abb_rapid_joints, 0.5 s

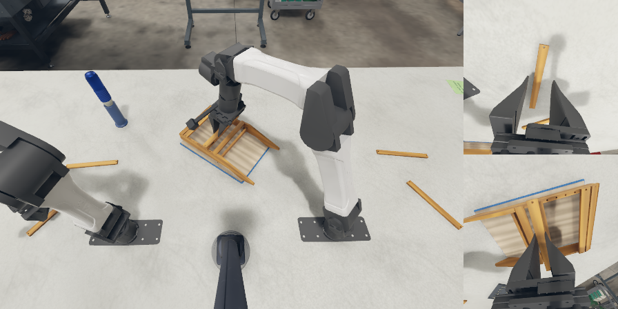R joints 44 32 67 73 90 83, 341 39 865, 9 9 -99, 62 78 13, 15. L joints -72 -5 129 55 87 -108, 105 550 796, 5 0 -100, 58 81 3, 44. Camera -90 -1 1392, 55 -1 -84, -2 -100 0
T_ROB_R: MoveAbsJ [44.5,32.1,67.4,73.1,89.7,83.1], vmax, fine, tool0;
T_ROB_R: g_MoveTo 15.1;
T_ROB_L: MoveAbsJ [-72.0,-4.8,128.5,55.4,87.5,-107.8], vmax, fine, tool0;
T_ROB_L: g_MoveTo 44.0;

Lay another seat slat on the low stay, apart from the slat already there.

T_ROB_R: MoveAbsJ [43.3,34.9,67.4,74.3,90.5,81.0], vmax, fine, tool0;
T_ROB_R: g_MoveTo 11.0;
